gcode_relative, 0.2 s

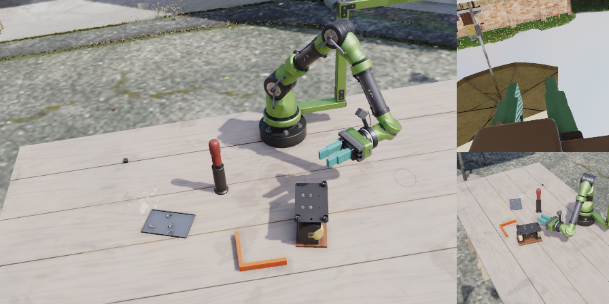R 397 56 206, 36 -93 -4, 93 36 0, 28. Camera 1516 -245 1210, -77 2 -64, 11 99 -11

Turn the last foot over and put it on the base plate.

G91 G1 X-0.9 Y-9.1 Z34.2 A1.8 B-1.6 C0.0 S28.1
